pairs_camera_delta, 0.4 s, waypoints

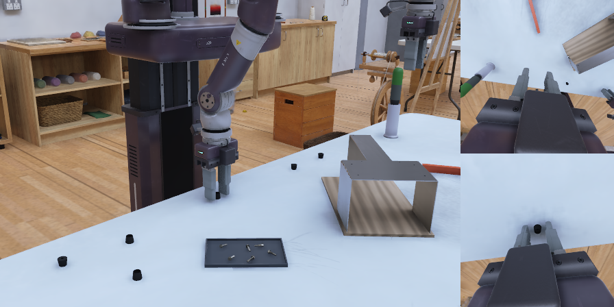R -31 89 1152, 0 95 32, -70 23 -67, 34. L 479 -232 1282, 0 95 32, -71 22 -67, 34. Base. Camera 1231, 1 -95 -32

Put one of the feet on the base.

R: position x=-1 y=+1 z=+1 grip=-34 | L: position x=+0 y=+0 z=+0 rotation rx=+0.0 ry=+0.0 rz=+0.0 | base forward=+0 left=+0 turn_left=+0.0
